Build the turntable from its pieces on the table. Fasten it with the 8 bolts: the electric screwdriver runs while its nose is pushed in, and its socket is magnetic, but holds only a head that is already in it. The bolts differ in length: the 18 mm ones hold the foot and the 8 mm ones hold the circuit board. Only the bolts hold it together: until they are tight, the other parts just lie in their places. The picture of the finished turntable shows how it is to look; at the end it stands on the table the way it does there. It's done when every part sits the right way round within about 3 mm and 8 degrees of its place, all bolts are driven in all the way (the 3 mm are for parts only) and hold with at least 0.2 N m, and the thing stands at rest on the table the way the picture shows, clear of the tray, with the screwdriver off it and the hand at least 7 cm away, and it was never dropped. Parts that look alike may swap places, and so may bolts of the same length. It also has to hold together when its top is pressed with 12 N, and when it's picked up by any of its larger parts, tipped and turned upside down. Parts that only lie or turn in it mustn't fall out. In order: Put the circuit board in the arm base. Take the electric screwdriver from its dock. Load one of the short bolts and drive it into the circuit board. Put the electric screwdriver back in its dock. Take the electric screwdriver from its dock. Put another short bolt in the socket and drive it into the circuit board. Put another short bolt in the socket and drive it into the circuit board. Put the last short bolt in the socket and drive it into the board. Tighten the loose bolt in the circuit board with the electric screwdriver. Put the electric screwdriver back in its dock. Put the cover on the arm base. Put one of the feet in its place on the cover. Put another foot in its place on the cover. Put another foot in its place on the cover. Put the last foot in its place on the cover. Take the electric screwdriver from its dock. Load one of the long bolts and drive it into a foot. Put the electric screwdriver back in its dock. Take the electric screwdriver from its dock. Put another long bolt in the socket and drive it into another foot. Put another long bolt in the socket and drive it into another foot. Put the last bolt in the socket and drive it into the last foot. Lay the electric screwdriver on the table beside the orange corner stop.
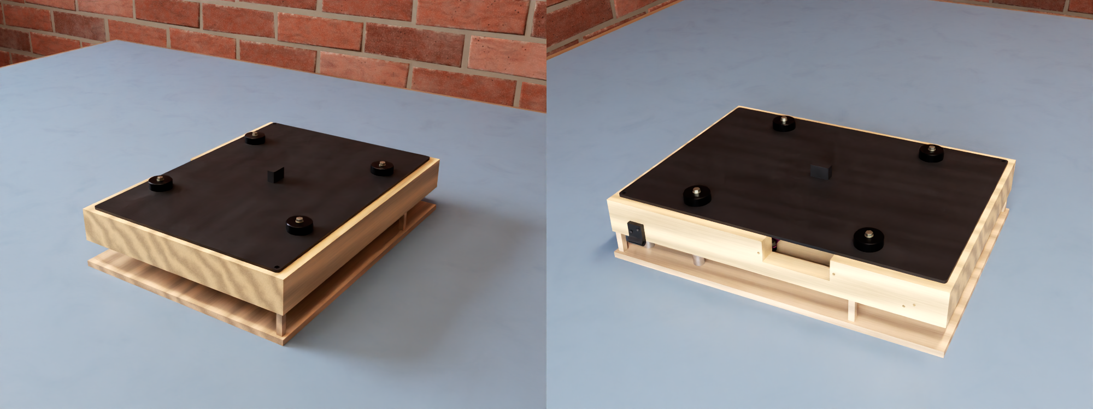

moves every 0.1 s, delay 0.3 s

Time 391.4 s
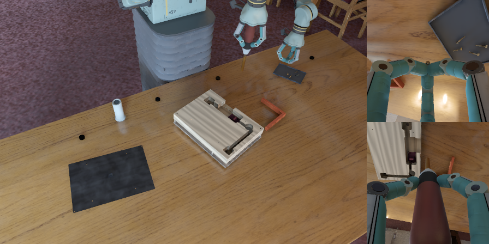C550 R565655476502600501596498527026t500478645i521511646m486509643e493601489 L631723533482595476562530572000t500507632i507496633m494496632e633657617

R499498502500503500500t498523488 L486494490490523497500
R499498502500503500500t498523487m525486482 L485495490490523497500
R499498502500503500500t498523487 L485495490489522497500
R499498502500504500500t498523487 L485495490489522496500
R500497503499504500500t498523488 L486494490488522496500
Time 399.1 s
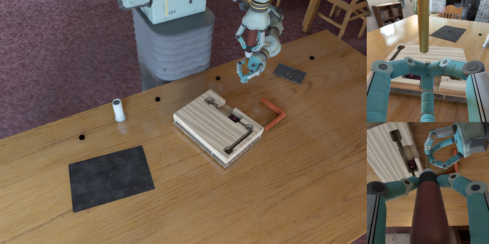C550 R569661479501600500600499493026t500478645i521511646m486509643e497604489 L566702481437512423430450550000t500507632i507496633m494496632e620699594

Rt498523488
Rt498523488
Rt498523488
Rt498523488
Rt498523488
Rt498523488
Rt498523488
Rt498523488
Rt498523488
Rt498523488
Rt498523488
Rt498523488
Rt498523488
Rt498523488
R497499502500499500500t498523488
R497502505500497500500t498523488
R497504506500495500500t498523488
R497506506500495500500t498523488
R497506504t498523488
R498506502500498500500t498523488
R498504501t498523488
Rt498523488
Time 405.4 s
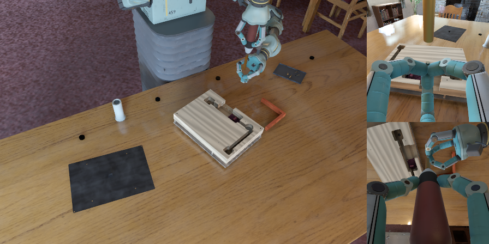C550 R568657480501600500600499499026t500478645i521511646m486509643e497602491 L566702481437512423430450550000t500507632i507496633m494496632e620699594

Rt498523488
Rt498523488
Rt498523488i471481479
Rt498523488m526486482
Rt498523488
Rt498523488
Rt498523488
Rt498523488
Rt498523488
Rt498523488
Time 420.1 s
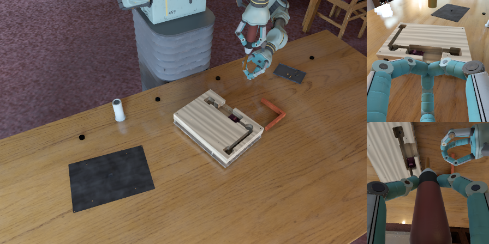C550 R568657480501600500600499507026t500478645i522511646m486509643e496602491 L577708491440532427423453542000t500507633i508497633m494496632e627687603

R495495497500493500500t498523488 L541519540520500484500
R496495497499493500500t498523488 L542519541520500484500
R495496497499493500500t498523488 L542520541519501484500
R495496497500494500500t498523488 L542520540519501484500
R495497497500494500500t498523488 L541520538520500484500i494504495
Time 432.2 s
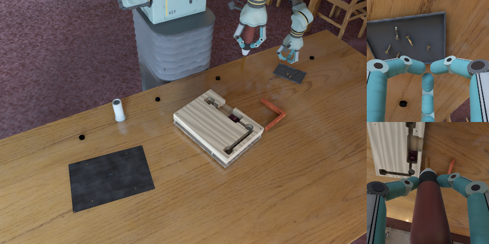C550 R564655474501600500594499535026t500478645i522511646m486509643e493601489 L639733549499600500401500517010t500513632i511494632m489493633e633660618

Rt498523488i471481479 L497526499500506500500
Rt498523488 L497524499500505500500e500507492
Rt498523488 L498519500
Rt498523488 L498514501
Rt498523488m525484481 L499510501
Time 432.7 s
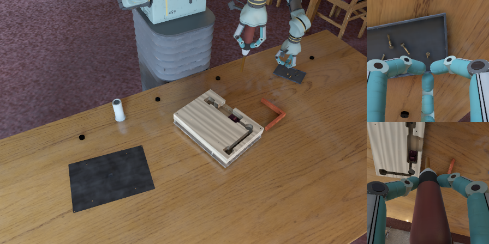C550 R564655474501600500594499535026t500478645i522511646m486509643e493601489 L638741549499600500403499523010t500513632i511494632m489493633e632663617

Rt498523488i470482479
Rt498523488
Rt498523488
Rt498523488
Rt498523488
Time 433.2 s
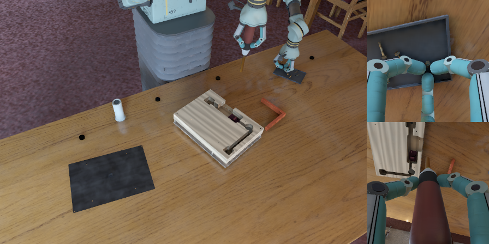C550 R564655474501600500594499535026t500478645i522511646m486509643e493601489 L638747549499600500403499525010t500513632i511494632m489493633e632665615

Rt498523488
Rt498523488
Rt498523488
Rt498523488
Rt498523488 L498499500
Rt498523488 L498500500
Rt498523488 L498501500
Rt498523488 L499502501
Rt498523488 L499502501
Rt498523488 Lt500498500i498501500m502501500
Rt498523488 Lt500495500i496502500m504502500
Rt498523488
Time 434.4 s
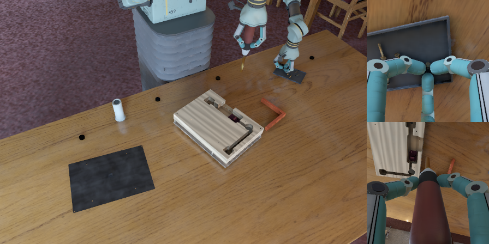C550 R564655474501600500594499535026t500478645i522511646m486509643e493601489 L638747549499600500403499525009t500513632i511494632m489494632e632665615

Rt498523488 Lt500496501i497502501m504502501
Rt498523488 L499502501t500496501i497502501m503502501
Rt498523488 Lt500501501i496502501m504502501
Rt498523488 Lt500499499i498501499m502501499
Rt498523488 L499503501500500500500t500497497i496502496m504502496
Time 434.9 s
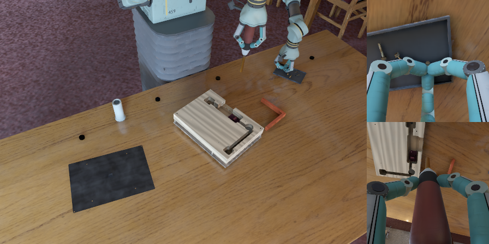C550 R564655474501600500594499535026t500478645i522511646m486509643e493601489 L638747549499600500403499525001t500508632i507496632m493496632e632665615

Rt498523488
Rt498523488 Lt500496498i496502497m505502497
Rt498523488
Rt498523488
Rt498523488 Li496503497
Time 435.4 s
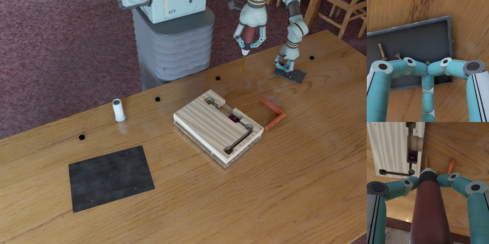C550 R564655474501600500594499535026t500478645i522511646m486509643e493601489 L638747548499600499403500525000t500508632i507496632m493496632e632665615

Rt498523488 L499501502
Rt498523488 L499497502
Rt498523488 L499492502
Rt498523488 L498483502
Rt498523488 L497474500
Rt498523488 L497468500
Rt498523488 L497468501
Rt498523488 L499472501
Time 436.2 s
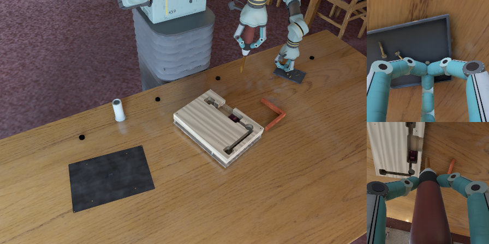C550 R564655474501600500594499535026t500478645i522511646m486509643e493601489 L639746549499600500403499525000t500507632i507495632m493496632e632664616

Rt498523488 L499479500
Rt498523488 L500487500
Rt498523488 L499493500
Rt498523488 Li496504497
Rt498523488
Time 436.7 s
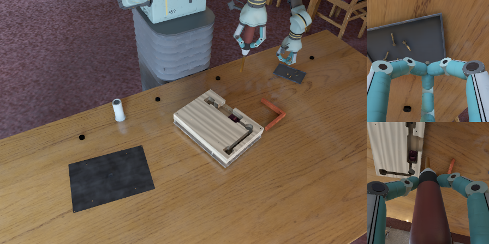C550 R564655474501600500594499535026t500478645i522511646m486509643e493600489 L638735549499600499403500525000t500507632i507495632m493496633e633660618

Rt498523488
Rt498523488
Rt498523488
Rt498523488
Rt498523488
Rt498523488
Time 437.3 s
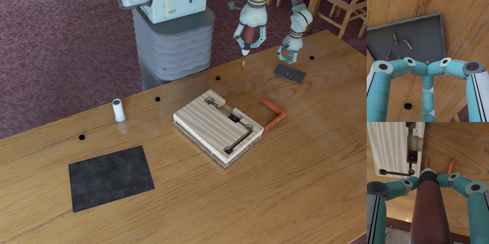C550 R564655474501600500594499535026t500478645i522511646m486509643e493601489 L638733549499600499403499525000t500508633i507496633m493496633e633660618

Rt498523488
Rt498523488
Rt498523488
Rt498523488
Rt498523488
Rt498523488
Rt498523488
Rt498523488
Rt498523488
Rt498523488
Rt498523488
Rt498523488
Rt498523488
Rt498523488
Rt498523488
Rt498523488
Rt498523488
Rt498523488
Rt498523488
Rt498523488i470482479
Rt498523488
Rt498523488
Rt498523488
Rt498523488
Rt498523488
Rt498523488
Rt498523488
Rt498523488
Rt498523488
Rt498523488
Rt498523488
Rt498523488
Rt498523488
Rt498523488
Rt498523488 Li496505496
Rt498523488
R497498501500499499500t498523488 L499497501
R495499499501499498500t498523488 L498489500
R492501498502500496500t498523488 L495480498498500501500
R489504495503500494500t498523488 L486476489494500505500
R486506493504500491500t498523488 L475479479489499509500
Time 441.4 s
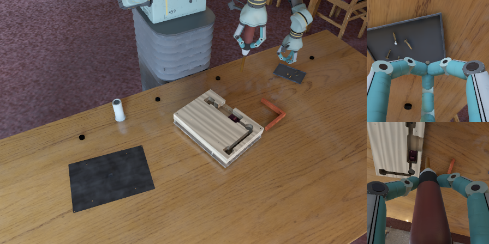C550 R564655474501600500594499535026t500478645i522511646m486509643e493601489 L638733549499600500403499525000t500508633i507496633m493496633e633660618

R483507491505500489500t498523488 L466482470485499513500
R481507490506500487500t498523488 L460485464483499515500
R479508489507500486500t498523488 L459484462482499516500
R478509488508500485500t498523488 L458484462481498517500
R477510487508500485500t498523488 L458483462481498517500
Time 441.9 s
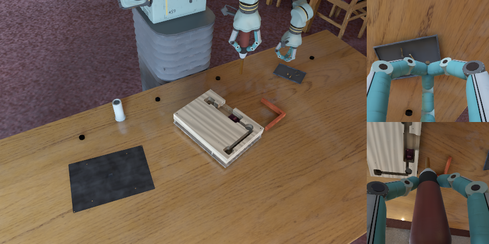C550 R561657472512599505593487535026t500478645i522511646m486509643e484602482 L631726542490599488403493525000t500508633i507496633m493496633e633658618

R477510487508500485500t498523488 L457484462480498517500
R476511486507500485500t498523488 L458484461480499516500i495503497
R477511486507500485500t498523488 L458485460480499516500
R477511486508500485500t498523488 L459485461481499517500
R477510487508500485500t498523488 L458484461481499517500
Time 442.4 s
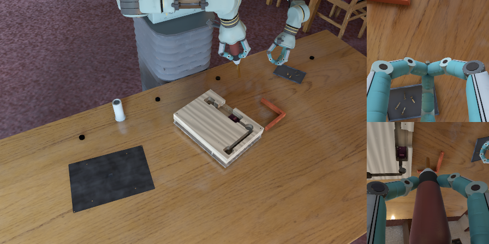C550 R553662467532594515588465533026t500478645i522511646m486509643e465611470 L613720525469587463406478527000t500508633i507496633m493496633e633661617

R477510487508500485500t498523488 L458484462481499517500
R477510488507500485500t498523488 L456483461481499517500
R479510488507500485500t498523488 L456483461481499517500
R480510488507500486500t498523488 L455484461481499517500
R482509488507500487500t498523488 L457486462481499517500
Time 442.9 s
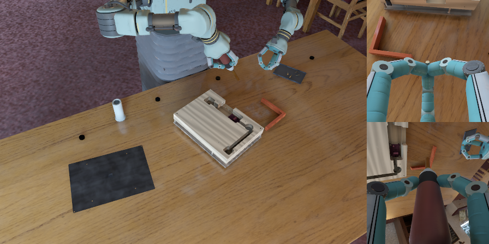C550 R545666461550583524578445528026t500478645i522511646m486509643e447624463 L596713508451566442413464533000t500508633i507496633m493496633e632668613

R483508489506500489500t498523488 L459487462482499517500
R485507491505500490500t498523488 L463488464483499515500
R487505493504500491500t498523488 L466489468485499514500
R489505495503500492500t498523488 L471490473487499511500
R490503496503500493500t498523488 L476492478489499510500
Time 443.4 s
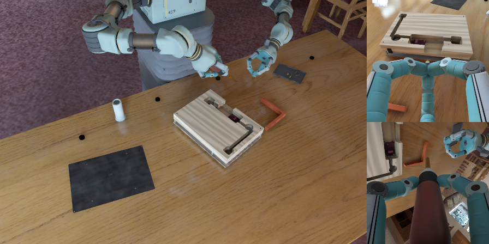C550 R539670457564570531567429522025t500478645i521511646m486509643e434637461 L579707492440536429422454543000t500508633i507496633m493496633e629682604

R492503498502500495500t498523488 L481492483491499507500
R493502498502500496500t498523488 L486494488494499505500
Rt498523488 L491495493496499503500
Rt498523488
Rt498523488
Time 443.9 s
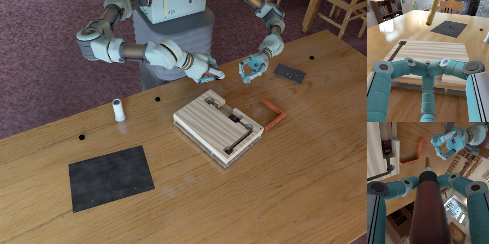C550 R535672454571562534559422519025t500478645i521511646m486509643e428644462 L569703481437515424429451550000t500508633i507496633m493496633e621697596

R499498501t498523488
Rt498523488
Rt498523488
Rt498523488
Rt498523488
Rt498523488
Rt498523488m525485482
Rt498523488
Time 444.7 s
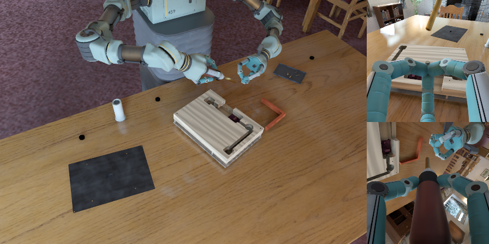C550 R534673454572560535558421518026t500478645i521511646m486509643e427646462 L567702480437512423429450550000t500508633i507496633m493496633e620699594

Rt498523488
Rt498523488
Rt498523488
Rt498523488
Rt498523488
Rt498523488
Rt498523488
Rt498523488
Rt498523488
Rt498523488
Rt498523488
Rt498523488
Rt498523488
Rt498523488
Rt498523488
R503495504500501503500t498523488
R506491508499503506500t498523488i471481479
R512485513498505511500t498523488
R517481518497508514500t498523488
R521478520496509517500t498523488
R523477522495510519500t498523488
R525478522495511521500t498523488
R526480522495511521500t498523488
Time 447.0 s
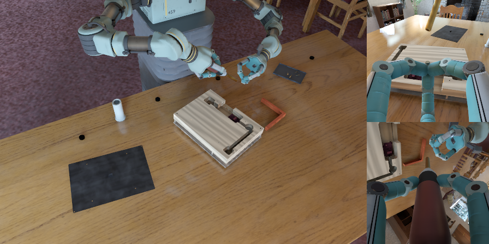C550 R538669457566569530568428516026t500478645i522510646m487509643e430639462 L567702480437512423429450550000t500508633i507496633m493496633e620699594

R528482522495512521500t498523488
R530484522495511521500t498523488
R531487522495512521500t498523488
R531490521496511521500t498523488
R531494520496511521500t498523488
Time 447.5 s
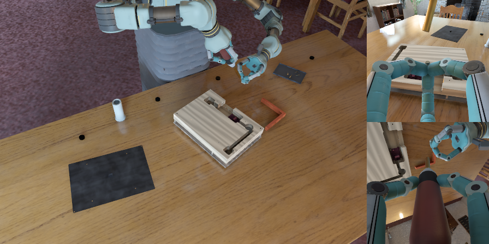C550 R548663465547587516587451508025t500478645i522510646m487509643e447620464 L567702480437512423429450550000t500508633i507496633m493496633e620699594

R531496519496511520500t498523488
R529498517496510518500t498523488i470482479
R526498515496509516500t498523488
R521499512496507514500t498523488
R517498510497506511500t498523488
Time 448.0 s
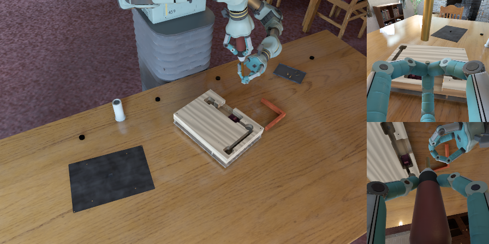C550 R561661472521598505598479495025t500478645i522510646m487509643e474606475 L567702480437512423429450550000t500508633i507496633m493496633e620699594

R512498508498505508500t498523488
R509498506498503506500t498523488
Rt498523488
R501498503499501502500t498523488
R499498502t498523488
